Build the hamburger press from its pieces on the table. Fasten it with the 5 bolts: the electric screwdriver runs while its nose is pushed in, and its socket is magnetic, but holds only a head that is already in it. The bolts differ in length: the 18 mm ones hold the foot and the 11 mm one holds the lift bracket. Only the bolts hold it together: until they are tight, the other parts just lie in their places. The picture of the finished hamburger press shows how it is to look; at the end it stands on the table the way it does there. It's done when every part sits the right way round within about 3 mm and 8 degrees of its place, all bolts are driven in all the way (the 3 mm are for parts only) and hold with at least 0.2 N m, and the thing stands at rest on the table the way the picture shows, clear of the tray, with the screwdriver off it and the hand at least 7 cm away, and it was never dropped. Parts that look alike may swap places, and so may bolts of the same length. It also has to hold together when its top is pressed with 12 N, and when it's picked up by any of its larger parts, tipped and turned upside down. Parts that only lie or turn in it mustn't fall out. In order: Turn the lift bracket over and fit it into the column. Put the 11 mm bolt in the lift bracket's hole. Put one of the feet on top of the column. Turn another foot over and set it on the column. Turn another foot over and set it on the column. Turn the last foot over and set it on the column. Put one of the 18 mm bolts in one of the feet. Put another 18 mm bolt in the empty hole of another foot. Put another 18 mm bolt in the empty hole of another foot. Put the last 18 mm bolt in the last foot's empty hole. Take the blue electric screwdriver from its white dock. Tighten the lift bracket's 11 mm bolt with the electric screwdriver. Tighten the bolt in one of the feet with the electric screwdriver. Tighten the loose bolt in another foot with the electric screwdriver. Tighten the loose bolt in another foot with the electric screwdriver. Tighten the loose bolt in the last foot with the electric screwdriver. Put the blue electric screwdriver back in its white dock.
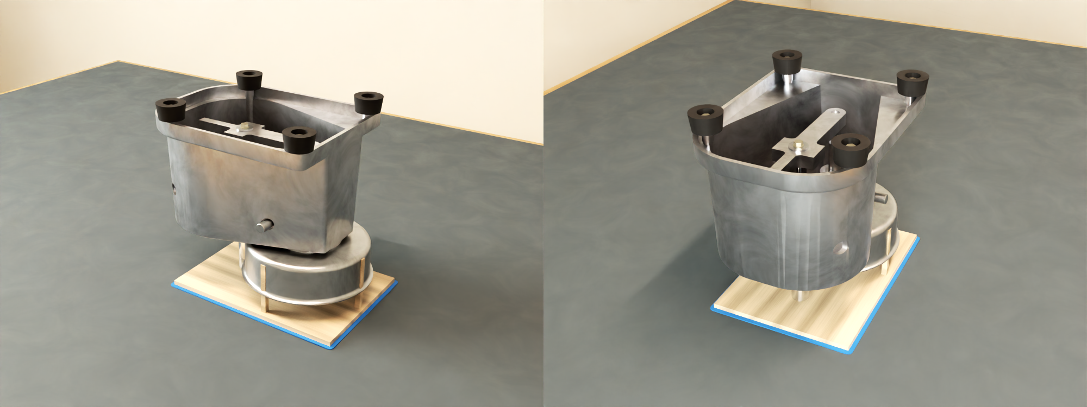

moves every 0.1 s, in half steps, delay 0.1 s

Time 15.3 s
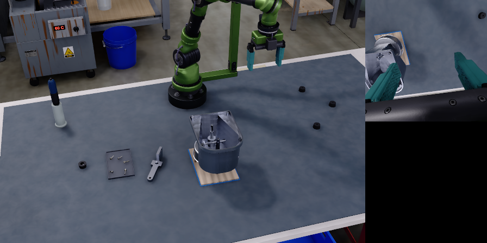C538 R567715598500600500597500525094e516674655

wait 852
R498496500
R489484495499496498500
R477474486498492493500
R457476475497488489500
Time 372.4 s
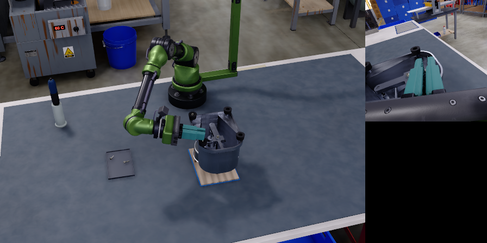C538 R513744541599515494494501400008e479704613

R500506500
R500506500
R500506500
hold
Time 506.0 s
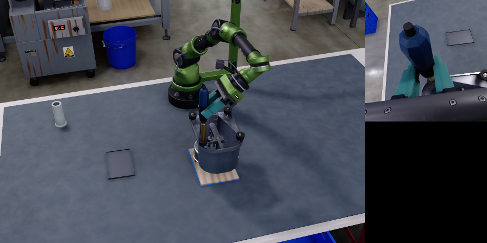C538 R511720541425563480475500597027e533695626

R509454504500492500500
R530446511500484500500
R557458518500474500500
R581472524500468500500
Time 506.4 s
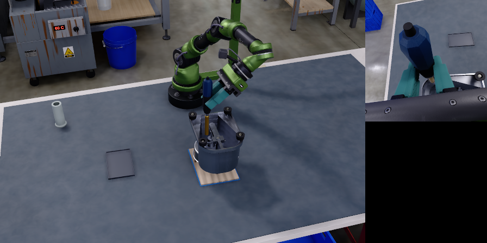C538 R516712543427563474466500594027e533693628

R592484527500466500500
R588498526500468500500
R575512522500472500500
R554518515500478500500
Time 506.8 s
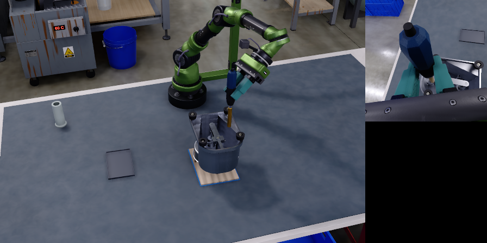C538 R535710548436563457444500583027e535687639

R531520508500484500500
R514518503500490500500
hold
hold
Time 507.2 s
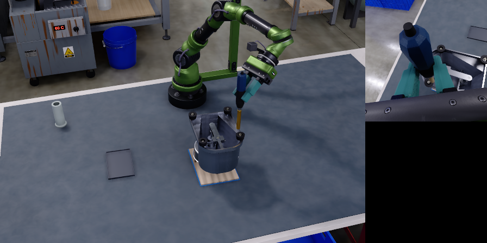C538 R541714550441563450436500577027e535684644

R500498500
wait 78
R500500498
R506502491
R510506486
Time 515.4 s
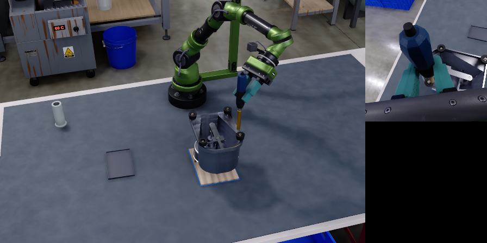C538 R541714550440563450436500577027e535684644

R507510487
R504508491
R503506497
R502506500
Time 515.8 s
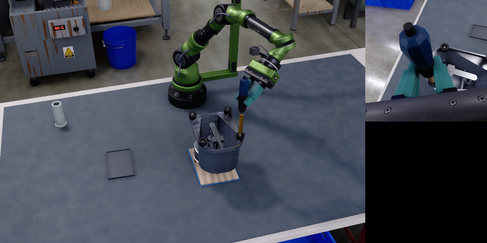C538 R542716547440563450436500577027e537686642

R500504500
R500504500
R500504500
R500504500
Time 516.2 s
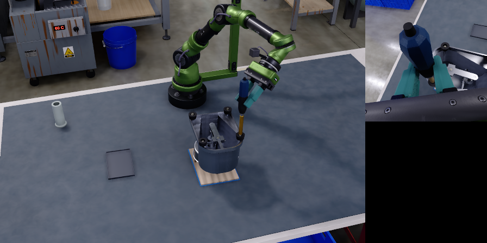C538 R542717547440563450436500577027e537686642

R500504502
hold
R502500500
hold
R500502500
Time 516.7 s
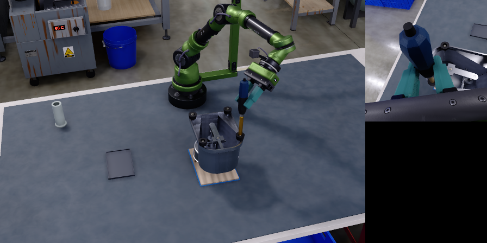C538 R542718547440563450436500577027e537686642

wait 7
R500504500
R500506500
R500508500
R500510500
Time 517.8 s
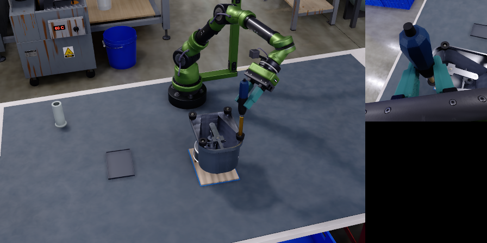C538 R542719547440563450436500577027e537686642

hold
R500510500
hold
R500510500
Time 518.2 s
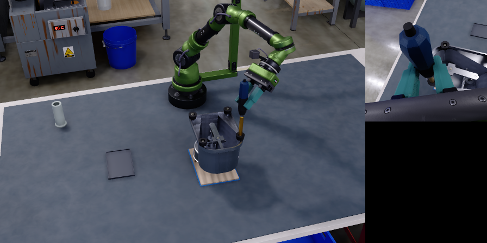C538 R543719547440563450436500577027e537686642

R500510500500500500500
R500510500
R500512500
hold
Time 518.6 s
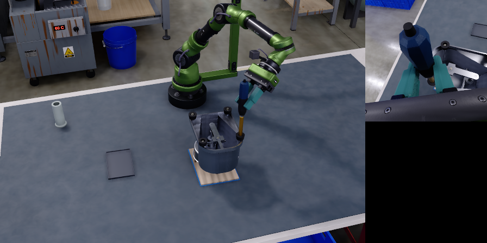C538 R543719547440563450436500577027e537686643

hold
R500510500
R500512500
hold
